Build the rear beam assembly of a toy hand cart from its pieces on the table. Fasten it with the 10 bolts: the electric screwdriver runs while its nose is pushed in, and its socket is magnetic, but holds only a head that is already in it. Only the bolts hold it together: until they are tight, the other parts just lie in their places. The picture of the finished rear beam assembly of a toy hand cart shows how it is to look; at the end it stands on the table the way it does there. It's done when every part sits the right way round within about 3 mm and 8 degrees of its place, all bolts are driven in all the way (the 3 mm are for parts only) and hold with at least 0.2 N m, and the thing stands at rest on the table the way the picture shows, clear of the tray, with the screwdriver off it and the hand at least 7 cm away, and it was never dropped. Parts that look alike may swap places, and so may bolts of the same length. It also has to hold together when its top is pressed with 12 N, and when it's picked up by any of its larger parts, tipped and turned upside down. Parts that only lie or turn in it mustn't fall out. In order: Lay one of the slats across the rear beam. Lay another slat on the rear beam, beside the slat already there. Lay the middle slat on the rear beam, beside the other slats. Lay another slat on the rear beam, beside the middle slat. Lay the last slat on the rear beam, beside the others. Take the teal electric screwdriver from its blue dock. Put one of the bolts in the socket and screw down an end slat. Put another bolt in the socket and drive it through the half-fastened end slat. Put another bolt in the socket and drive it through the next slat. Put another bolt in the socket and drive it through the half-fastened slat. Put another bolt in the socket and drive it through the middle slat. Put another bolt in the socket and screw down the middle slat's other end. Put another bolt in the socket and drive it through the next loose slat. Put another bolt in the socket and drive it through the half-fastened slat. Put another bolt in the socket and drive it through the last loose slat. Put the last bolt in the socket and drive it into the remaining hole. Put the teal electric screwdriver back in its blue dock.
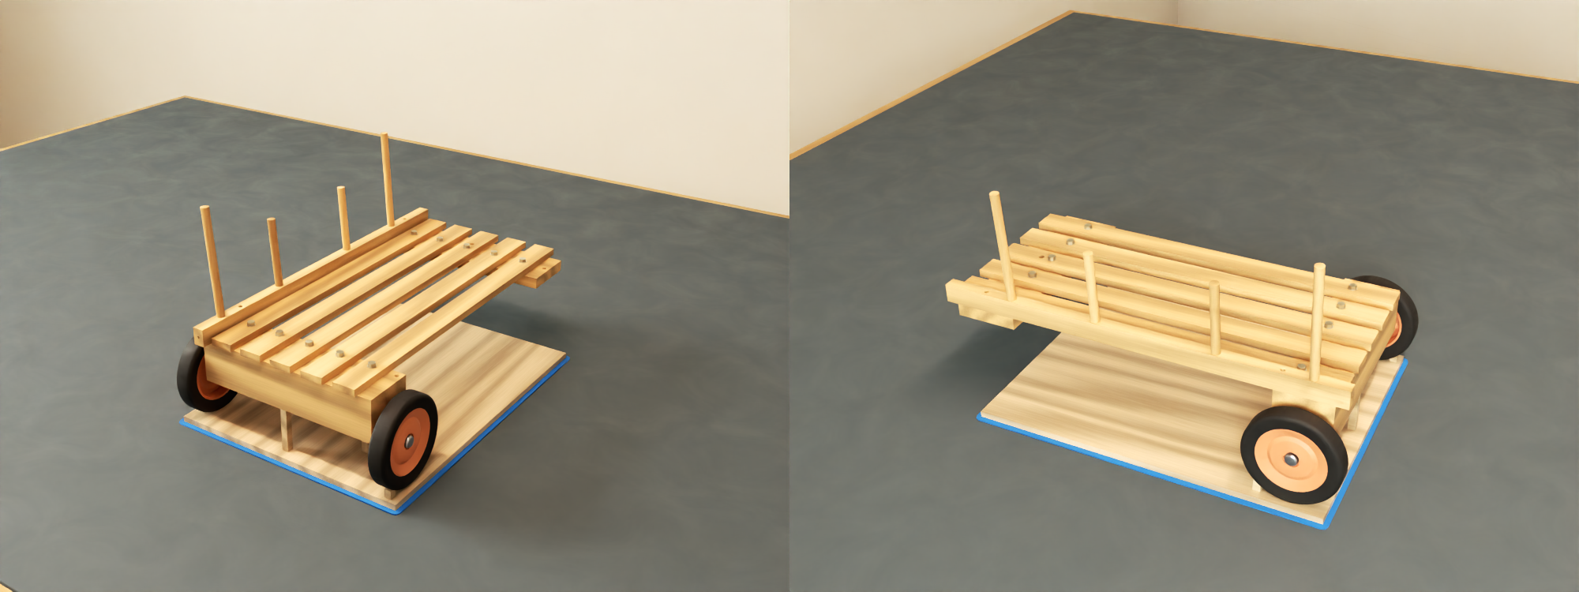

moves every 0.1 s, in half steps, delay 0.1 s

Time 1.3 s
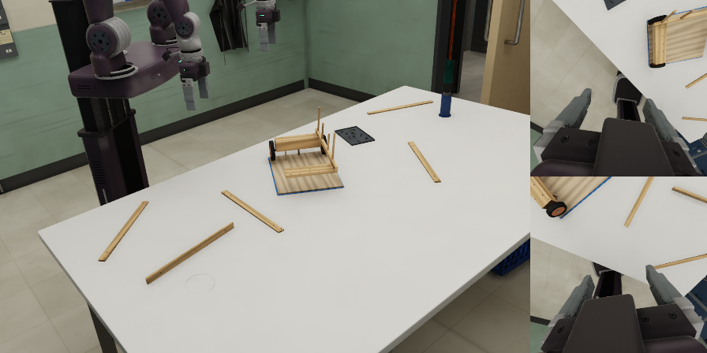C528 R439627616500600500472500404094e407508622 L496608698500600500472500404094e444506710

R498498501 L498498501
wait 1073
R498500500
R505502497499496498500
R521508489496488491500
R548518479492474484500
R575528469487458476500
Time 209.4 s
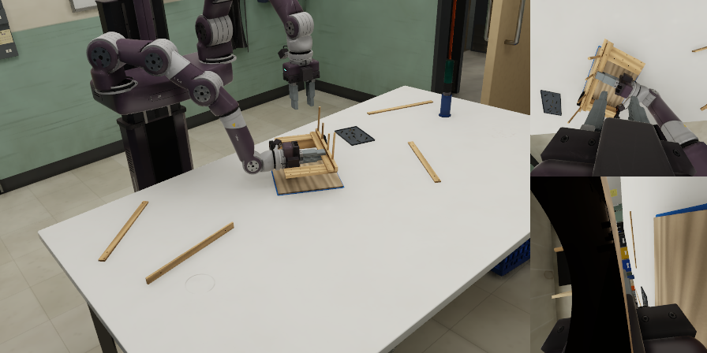C528 R535677614600501509499600500016e446615614 L518631603500600499406499465040e484529644

hold
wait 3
R494498499
R490498500
R482498500
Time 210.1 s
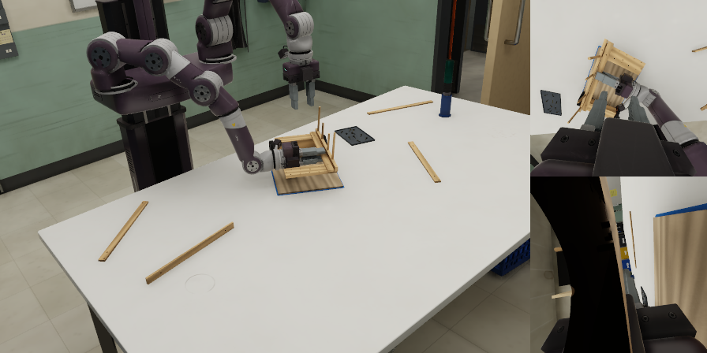C528 R534677614600501509499600500016e446615614 L518631603500600499406499465040e484529645

R476500498
R472490497
R468478496
R474452496
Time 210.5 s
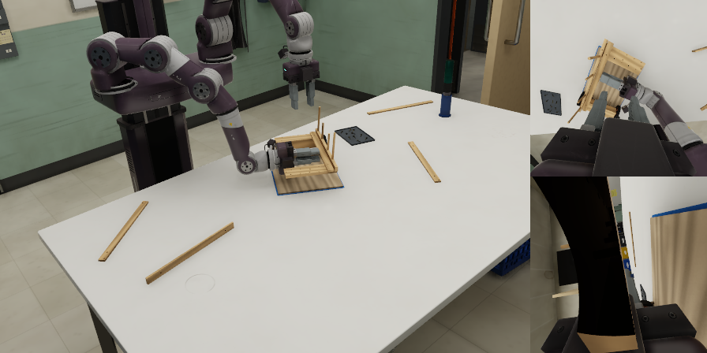C528 R529676613600501509499600500016e446612613 L518631603500600499406499465040e484529645

R483432494
R491416496500500498500
R494408499
R498400500500502498500
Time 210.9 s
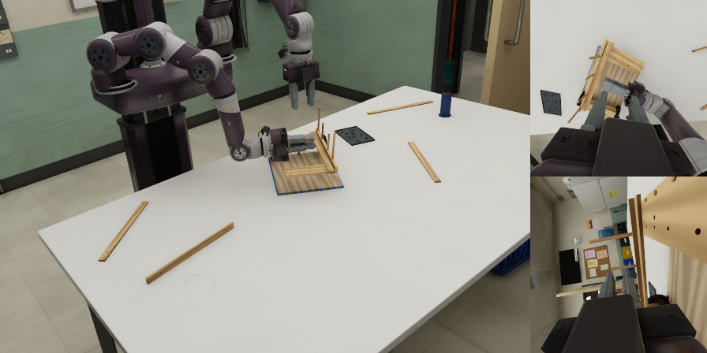C528 R526664612600501509499600501016e448598611 L518631603500600499406499465040e484529644

R496396499
R496394499
R495394495
R491404487500502498500 L495504497500502500500
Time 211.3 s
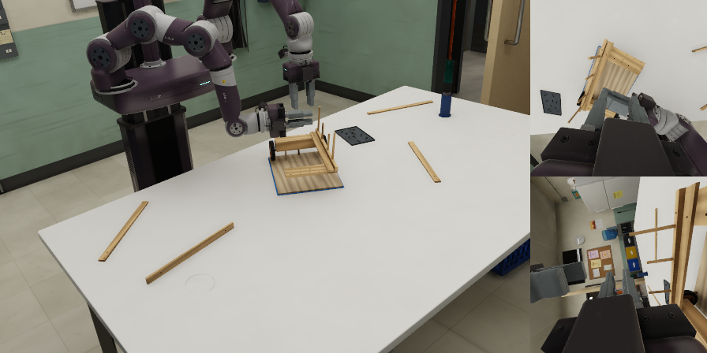C528 R525641612600501508499600501016e448577612 L518631603500600499406499465040e484529644

R482420479500504498500 L491512494500508500496
R474430461499508496500 L488534489500516498500
R461450439499514498500 L481556485500524500496
R452464419499520494500 L477574486501530502500
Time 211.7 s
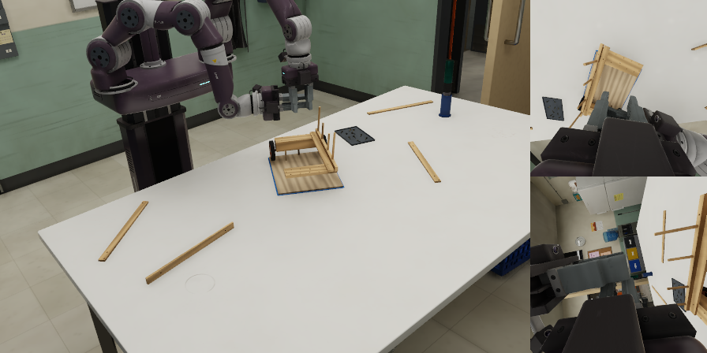C528 R520629608600504505496600501013e443561610 L517633599501600498404501473030e483531643

R447462405498524489500 L474596488503534503496
R500498502500500500500 L498498501500500500500
R503502513502496500500 L498500510498504501504
hold
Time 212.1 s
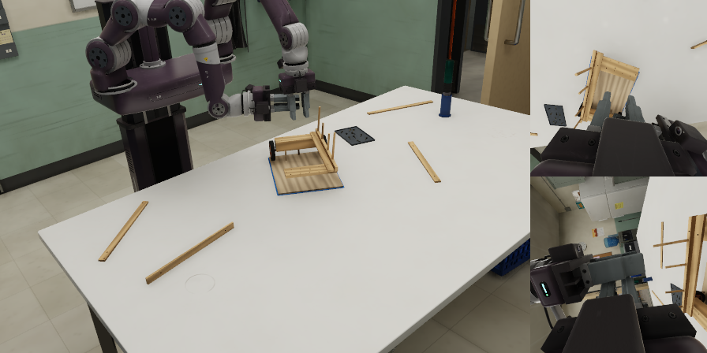C528 R516626601600504501496600500015e440558606 L515636595502600500403502477028e483534639

R501500506500498500500
hold
hold
hold
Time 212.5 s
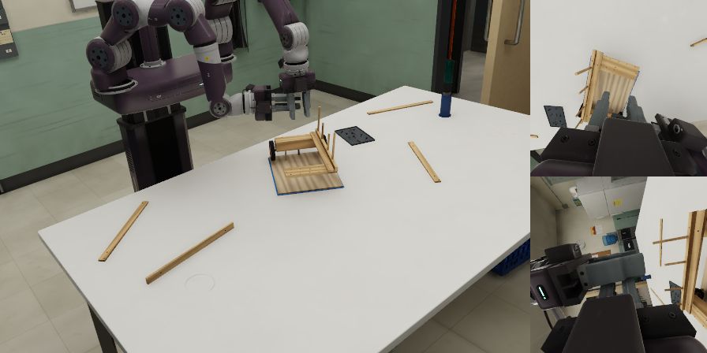C528 R516627603600505503495600500016e440558606 L515636596502600498402501479033e483533639

hold
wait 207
R494498501
R489498502
R483498502
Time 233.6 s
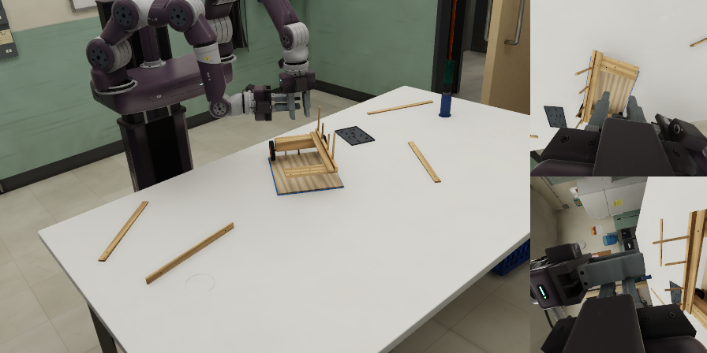C528 R516627603600505503495600500016e440558606 L515636596501600498402501480033e483533639

R477496503
R467498502
R456498502
R446498502
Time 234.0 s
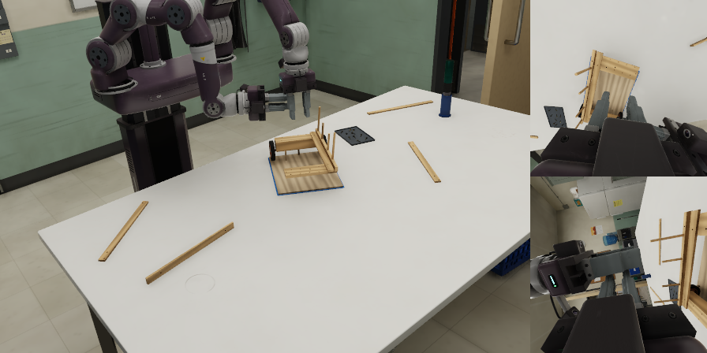C528 R510626603600505503495600500016e439557606 L515636596501600498402501480033e483533640

R438498500
R434502484500504500500 L494506499500504500500
R434510466500508498500 L493518496500508500496
R443518445500514498500 L490534491500516500500
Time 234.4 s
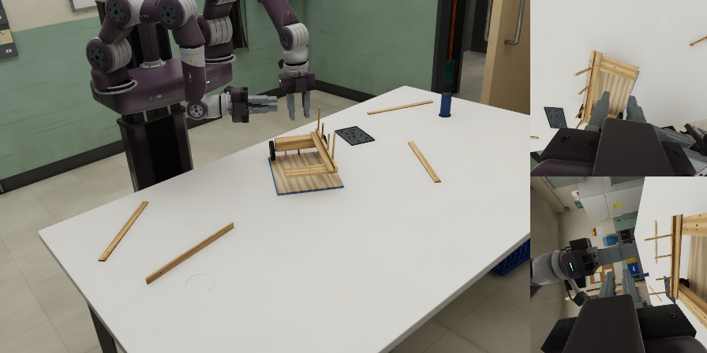C528 R498627601600505501495600501016e436555603 L514637596501600498402501481033e483534639

R455526430499516498500 L486550489500522500496
R464530419499518498500 L479570485500530500496
R469534416499520498500 L476586480500536500496
R471534415500522498500 L477580484500534500496
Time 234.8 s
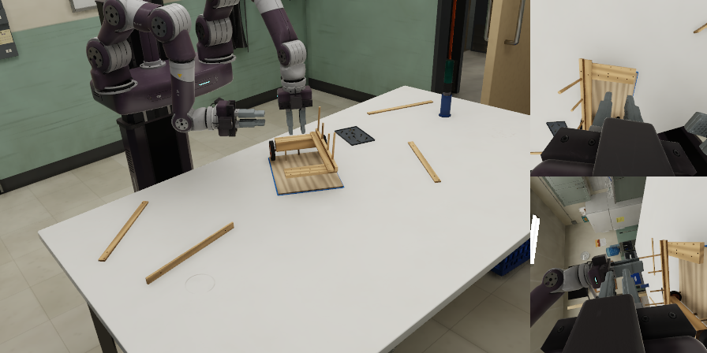C528 R489633586599503490497600501016e432561593 L511650593501600498400501500023e485540634

R469536414500522498500 L482564490500528500497
R468538412499522498500 L487544495500522500500
R466540410499524498500 L493528496498514500500
R468538410500524498500 L496514499498508500500
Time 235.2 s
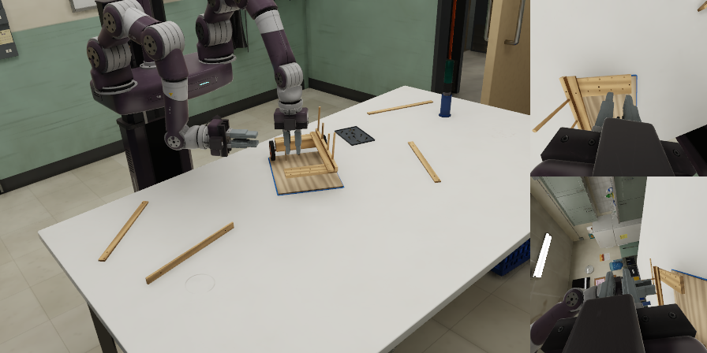C528 R483641567597502475498600500016e427570583 L508663590500600499402500519020e486550628

R469534413500522498512
R471532415498522500500
R472532419498522500500
R474532426500520500500
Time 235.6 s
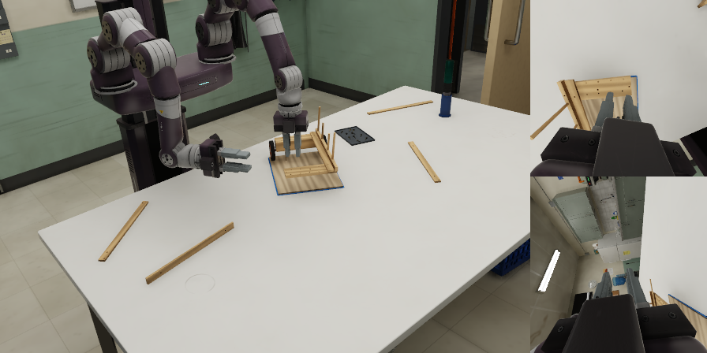C528 R477649549592500460500600500028e422579574 L508664590500600499402501521020e486551627

R477528433500516500500
R483518451500512500500
R489510471500508500500
R495502488500506500500
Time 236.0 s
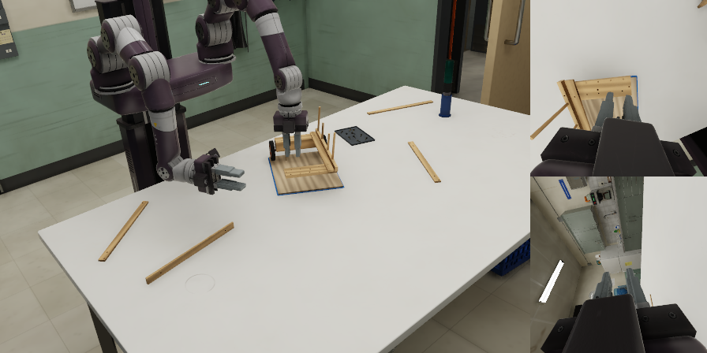C528 R473654536587499451501600500028e418586570 L508664590500600499402501521020e486551627

hold
R500498502
hold
hold
hold
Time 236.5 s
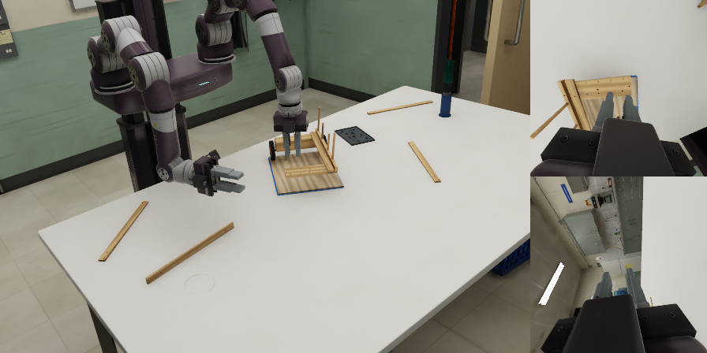C528 R472654535586499449501600500028e418587570 L508664590500600499402501521020e486551627

B500500499
B502498493
B504493480
B507488465
B510484451
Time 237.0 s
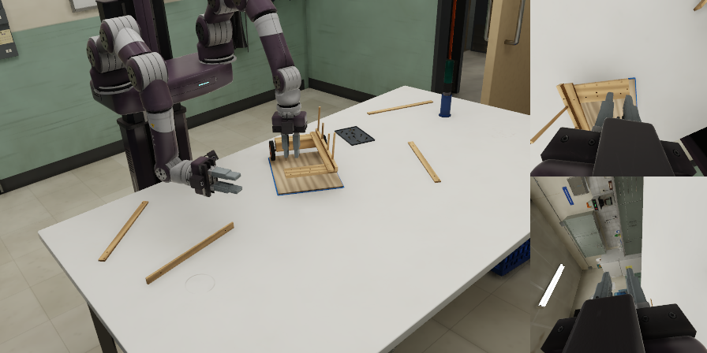C528 R469654532585500447500600500028e415586568 L506664587500600498403500523020e484551624

B513480440
L496498499 B514477433
B514475427
B514475425
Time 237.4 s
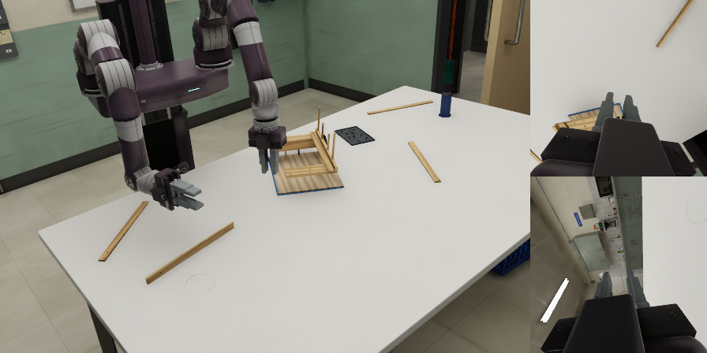C528 R442654514575500434500600500028e395587559 L487664562500600499408500539020e472552603

B515475425
B514477430
B512480438
B510483449
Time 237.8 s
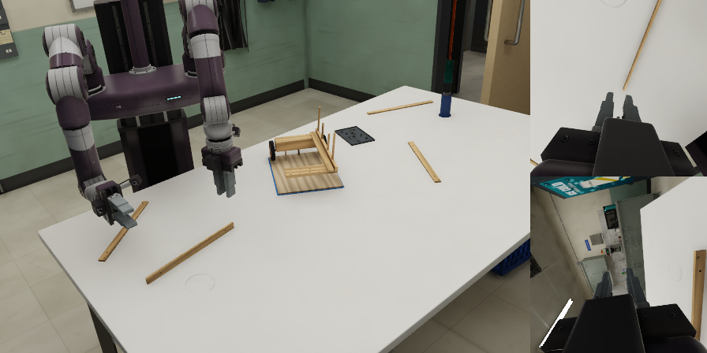C528 R403654499559500419501600500028e367586552 L457664535500600499418501558020e452551579

B508487462
B505492476
hold
hold
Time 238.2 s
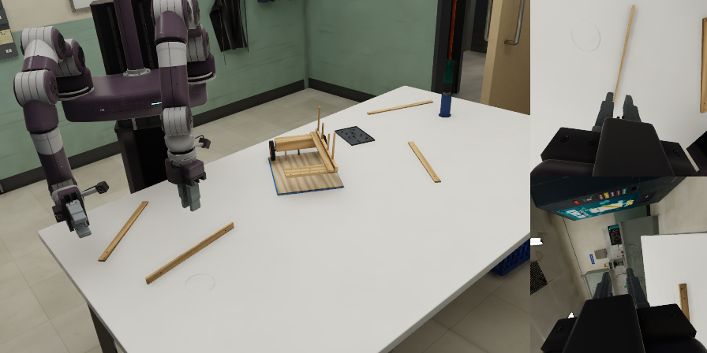C528 R380654494549499413501600500028e351586552 L438664524500600499426501567020e438551568

hold
hold
hold
hold
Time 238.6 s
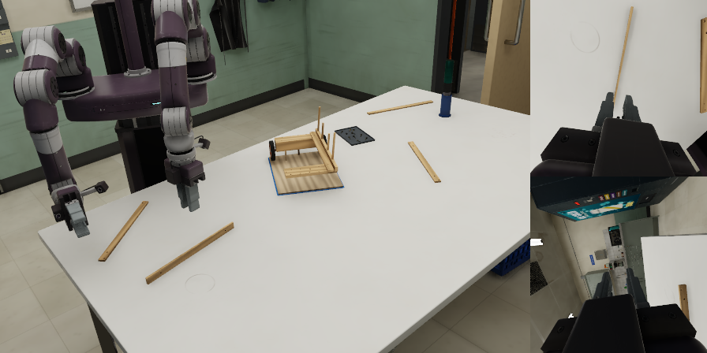C528 R380654494549499413500600500028e350586552 L439664524499600499426500567020e438551568

hold
hold
hold
hold
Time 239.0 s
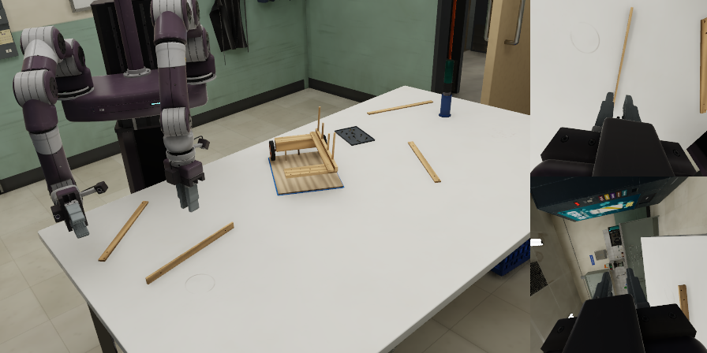C528 R380654494549499413500600500028e350586552 L439664524500600499426501567020e438551568

hold
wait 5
L500504502
L501514502
L501530502
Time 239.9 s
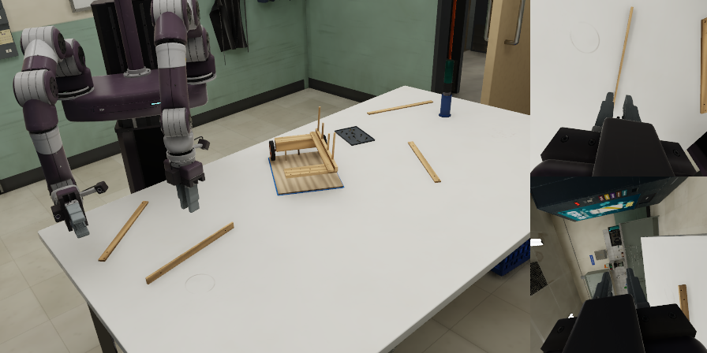C528 R380654494549499413500600500028e351586552 L439665524500600499426500567020e438552567

L501546502
L501562502
L502572500500498500500
L503570503
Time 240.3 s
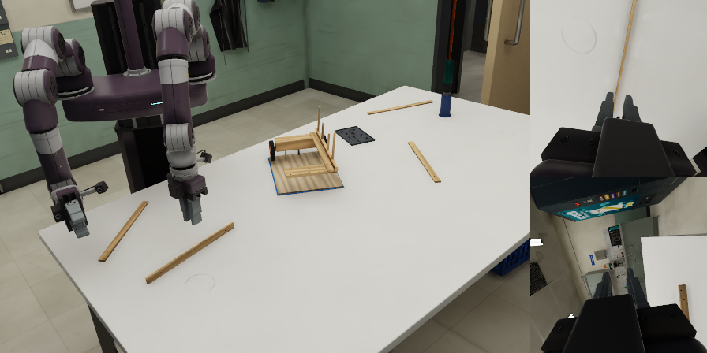C528 R380654494549500413500600500028e351586552 L439676524499600499426500567020e438559564

L501560502
L501546504
L501530504
L501518504
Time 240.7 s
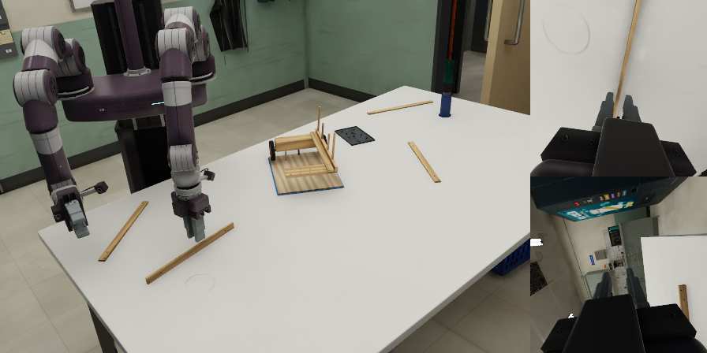C528 R380654494549500413500600500028e351586552 L439688524499600500425500566020e439570561

L500510502
L500506502
hold
hold
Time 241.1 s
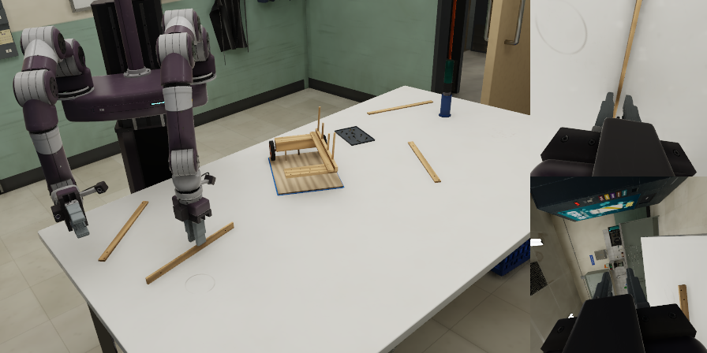C528 R380654494549499413500600500028e351586552 L439690524500600499425500566020e439573561

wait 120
L500502502
L500508500
L502516500
L499518504
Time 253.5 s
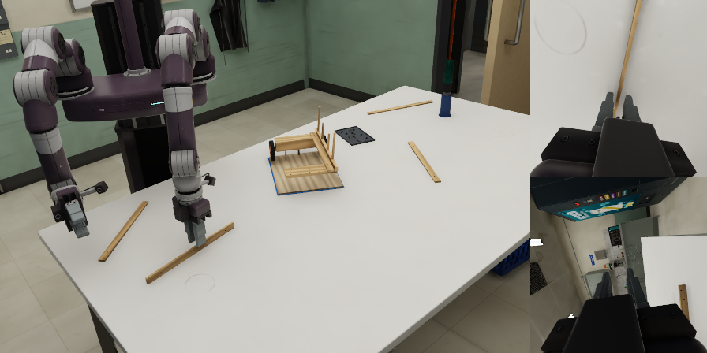C528 R380654494549499413500600500028e351586552 L439691524500600499425500566020e439574561

L496514507
L494504507
L494500507
L492496506
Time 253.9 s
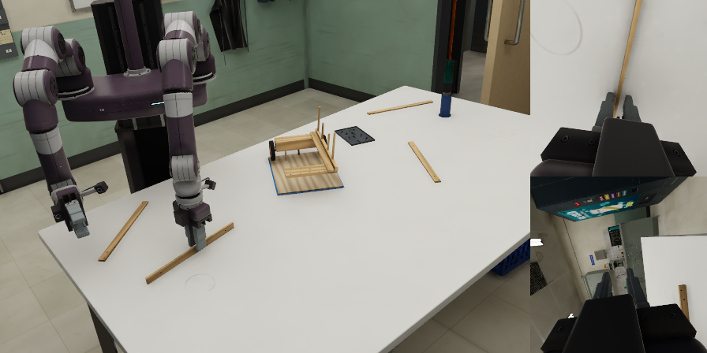C528 R380654494549500413500600500028e351586552 L439694525500600499425500566020e438576560

L494494507
L494494507
L496496507
L496498507
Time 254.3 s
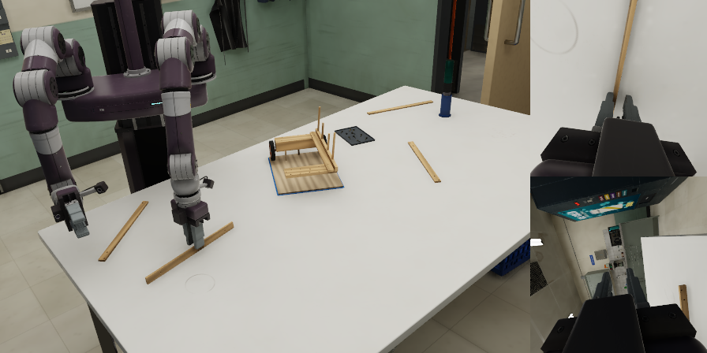C528 R380654494549499413500600500028e351586552 L438694526500600499425500566020e437575561

L497498505
L499496504500500500522
hold
L502496500
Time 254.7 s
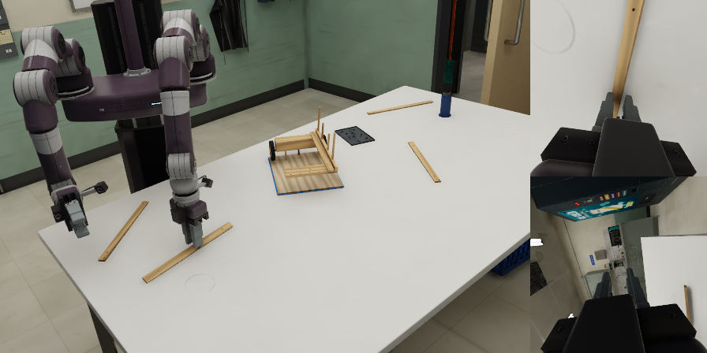C528 R380654494549499413500600500028e351586552 L437693526500600499425500567029e437575561

L502494500
L502492500
L502492500
hold
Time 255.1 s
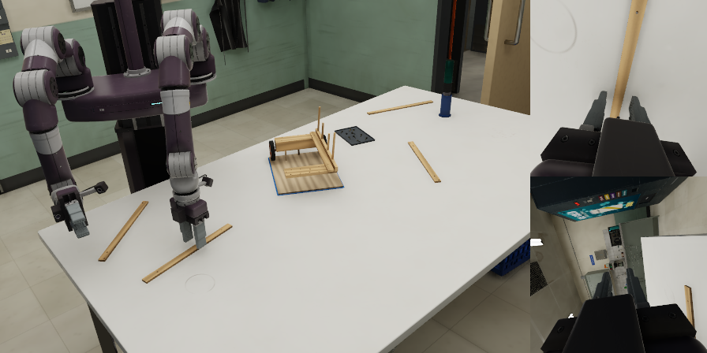C528 R380654494549499413500600500028e351586552 L437692526500600499425500566042e437574561

hold
L500498502
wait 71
L500500502
L500506502
L500508502
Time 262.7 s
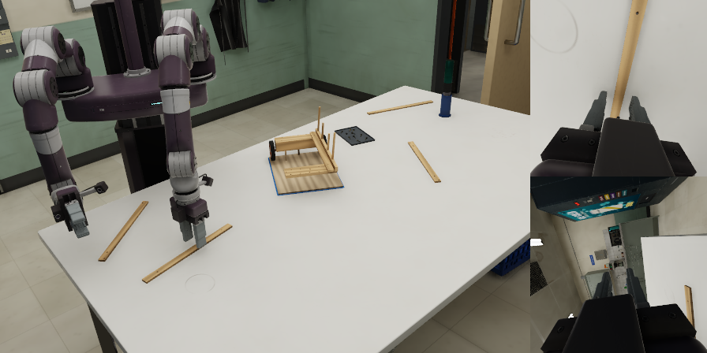C528 R380654494549499413500600500028e351586552 L437692526500600499425500566042e437574561

L500508502
L500508502
L500508502
L500508500
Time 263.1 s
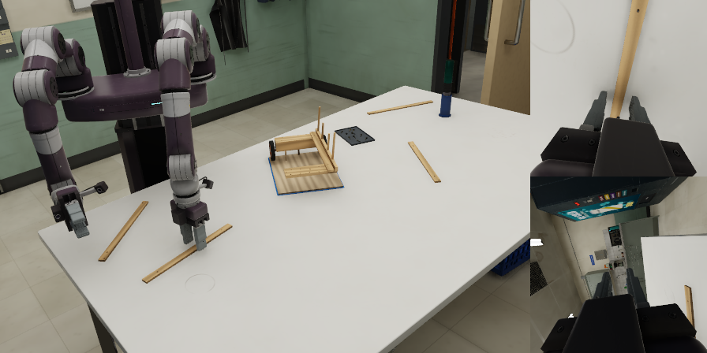C528 R380654494549499413500600500028e351586552 L437695526500600499425500566042e437576561

L502508500
L501506502
L501504502
L500504502
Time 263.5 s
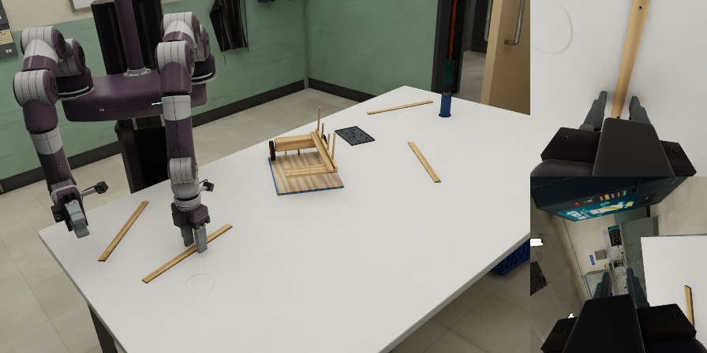C528 R380654494549499413500600500028e351586552 L437696526500600499425500566042e437578560

hold
L500502500
L500502500
L500504502
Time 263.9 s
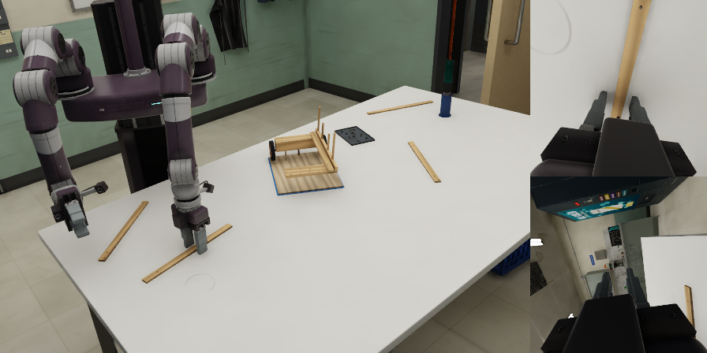C528 R380654494549499413500600500028e351586552 L437697526500600499425500567042e437579560

L500498502
hold
hold
hold
hold
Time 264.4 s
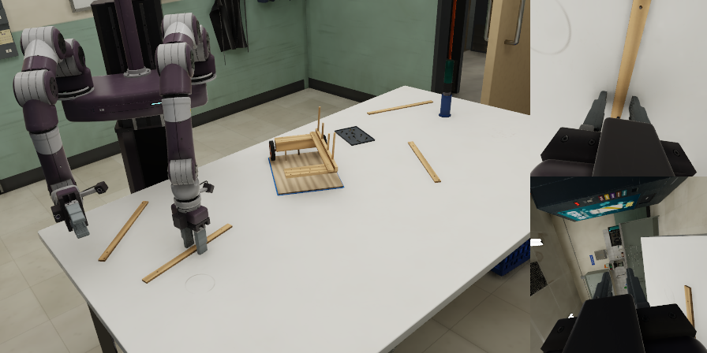C528 R380654494549499413500600500028e351587552 L437697526500600499425500567042e437579560

hold
L501498502500500500496
L500498502
L500498502500500500496
hold
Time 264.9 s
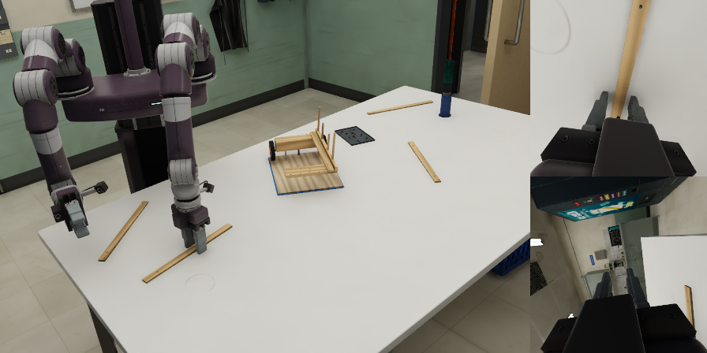C528 R380654494549499413500600500028e351586552 L437697526500600499425500567035e437579560

L500496502500500500496
hold
L500498502500500500496
hold
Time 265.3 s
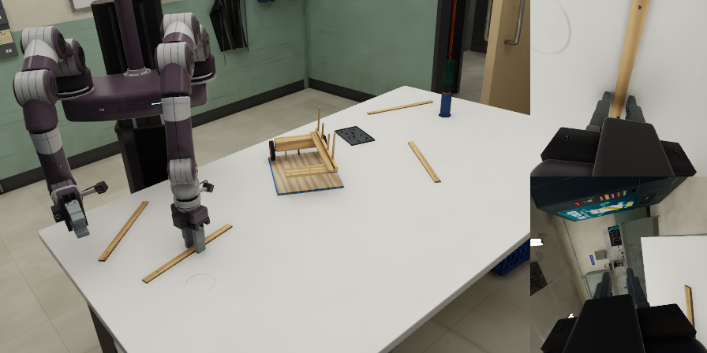C528 R380654494549499413500600500028e351586552 L437697526500600499425500567027e437578560

L502498500500500500496
hold
L500498502500500500496
hold
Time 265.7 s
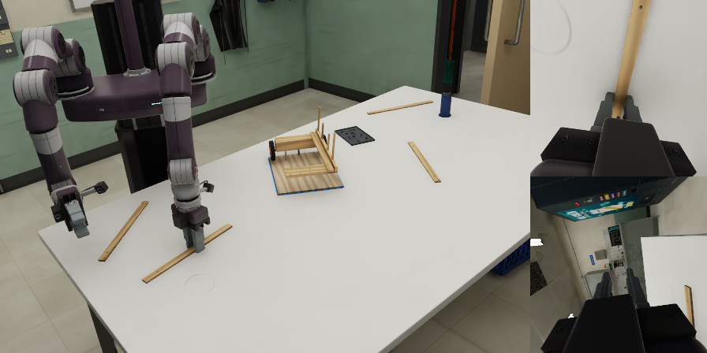C528 R380654494549499413500600500028e351586552 L437697526500600500425500567019e437579560

L500498502498500500496
hold
L500500502500500500500
hold
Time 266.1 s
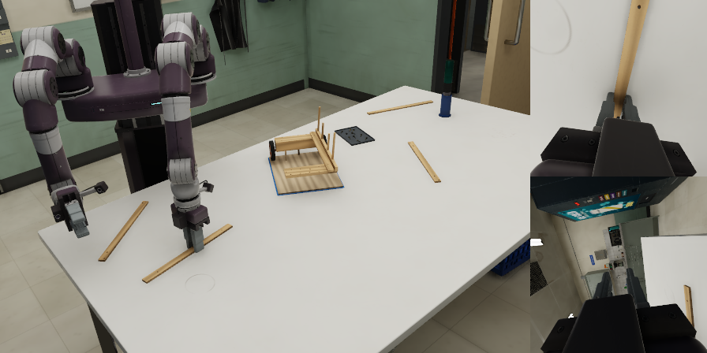C528 R380654494549499413500600500028e351586552 L437697526500600499425501567018e437578560

L500496502
L500492502
L500484500
L500476502
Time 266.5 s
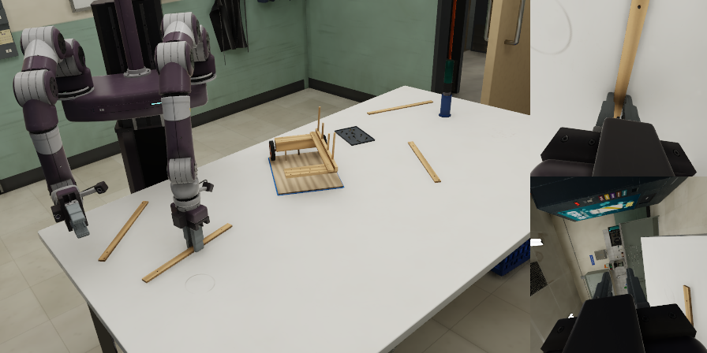C528 R380654494549499413500600500028e351586552 L437696526500600499425500567018e437578560

L501476504
hold
L500496502
hold
